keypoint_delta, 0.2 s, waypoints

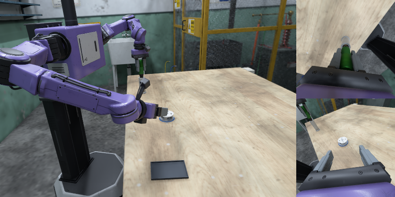R 4 334 690, 41 43 80, 89 0 -46, 82. L -60 312 1230, 0 100 1, -92 0 -39, 30. Camera 469, -2 38 92, 100 5 0

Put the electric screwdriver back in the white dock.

R500500500 L500508500528500512472500488
